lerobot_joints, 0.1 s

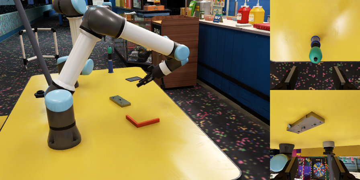R joints 8 32 83 62 62 20, 497 -113 150, -75 37 -55, -44 -90 0, 58. L joints -57 -4 103 98 90 -147, 419 729 291, 0 0 -100, -100 0 0, 58. Camera 168 -1567 618, 19 93 -32, 98 -21 -3
{"right_j1.pos": 7.7, "right_j2.pos": 31.9, "right_j3.pos": 82.7, "right_j4.pos": 62.5, "right_j5.pos": 62.3, "right_j6.pos": 19.8, "right_grip.pos": 68, "left_j1.pos": -56.9, "left_j2.pos": -4.4, "left_j3.pos": 102.6, "left_j4.pos": 98.1, "left_j5.pos": 90.0, "left_j6.pos": -146.9, "left_grip.pos": 68}

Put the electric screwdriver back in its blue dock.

{"done": true}
